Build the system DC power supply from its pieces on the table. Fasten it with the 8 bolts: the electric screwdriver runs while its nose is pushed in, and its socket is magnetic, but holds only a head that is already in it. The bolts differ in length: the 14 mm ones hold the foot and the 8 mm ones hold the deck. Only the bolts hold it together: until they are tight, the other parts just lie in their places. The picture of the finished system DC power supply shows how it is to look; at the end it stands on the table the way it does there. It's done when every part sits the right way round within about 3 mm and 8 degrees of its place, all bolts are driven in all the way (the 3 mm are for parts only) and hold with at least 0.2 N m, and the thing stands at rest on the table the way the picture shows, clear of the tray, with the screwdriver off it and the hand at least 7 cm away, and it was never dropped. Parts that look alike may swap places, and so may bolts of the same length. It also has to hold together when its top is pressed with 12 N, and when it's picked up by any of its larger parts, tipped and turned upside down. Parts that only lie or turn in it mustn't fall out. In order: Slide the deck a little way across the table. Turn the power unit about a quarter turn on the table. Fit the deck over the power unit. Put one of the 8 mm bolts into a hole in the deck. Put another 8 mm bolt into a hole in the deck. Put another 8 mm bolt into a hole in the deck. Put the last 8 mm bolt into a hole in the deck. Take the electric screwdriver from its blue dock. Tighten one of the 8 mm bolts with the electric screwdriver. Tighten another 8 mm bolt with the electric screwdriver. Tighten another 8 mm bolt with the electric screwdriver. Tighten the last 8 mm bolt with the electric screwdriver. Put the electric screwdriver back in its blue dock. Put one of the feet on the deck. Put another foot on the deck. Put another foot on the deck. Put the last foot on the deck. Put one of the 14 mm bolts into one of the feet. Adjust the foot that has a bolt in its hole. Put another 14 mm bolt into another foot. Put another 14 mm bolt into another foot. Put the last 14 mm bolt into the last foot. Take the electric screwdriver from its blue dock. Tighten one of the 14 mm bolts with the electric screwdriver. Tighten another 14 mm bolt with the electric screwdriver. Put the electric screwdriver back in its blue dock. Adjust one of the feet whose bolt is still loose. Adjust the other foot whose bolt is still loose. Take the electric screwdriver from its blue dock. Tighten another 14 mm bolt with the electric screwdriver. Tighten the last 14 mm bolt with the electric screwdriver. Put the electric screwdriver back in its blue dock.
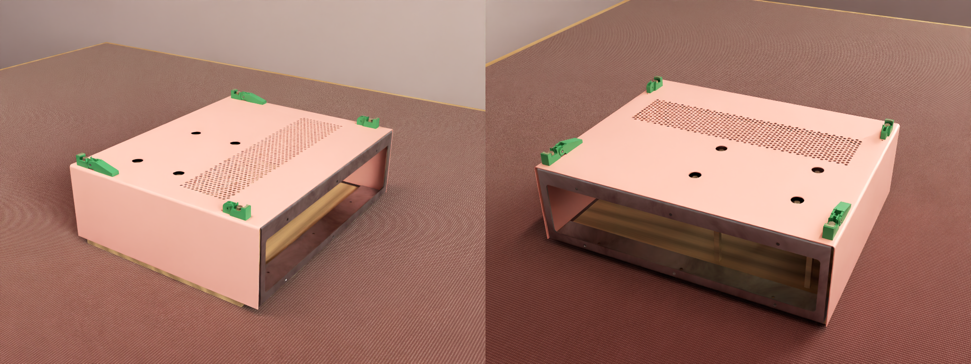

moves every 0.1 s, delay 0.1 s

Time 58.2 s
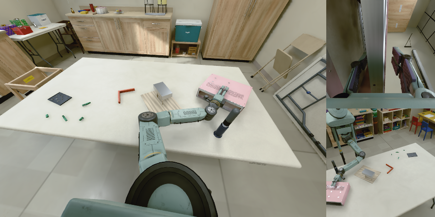C549 R604624397562500579500400499052e481614324

R505499506
R504499504
hold
hold
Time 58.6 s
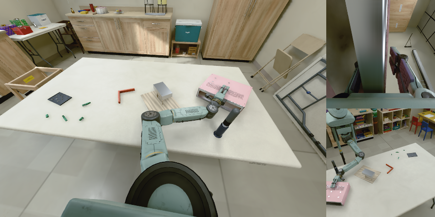C549 R606624400562500579501400499045e483613325

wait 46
R500500500500500500460
R500500500500500500460
R500500500500500500460
R500500500500500500460
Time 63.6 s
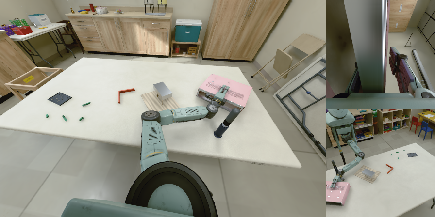C549 R606624399562500579501400500036e483613325

hold
hold
hold
hold
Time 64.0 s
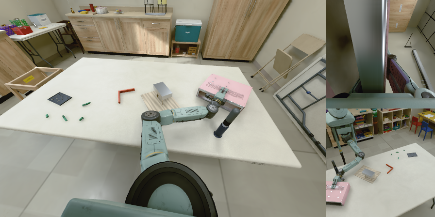C549 R606624400562500579500400499005e483613325

hold
hold
hold
hold
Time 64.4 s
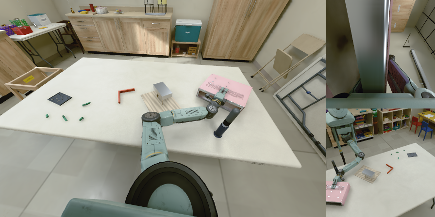C549 R606623400562497579498400498004e483615324

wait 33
R500500500
R500496499499500501500
R499493499e498489504
R499489499500500501500
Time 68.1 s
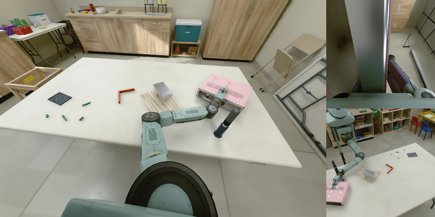C549 R606623399562498579498400498004e483614324

R499484499500500500500
R499479499
R499477499
R499475499
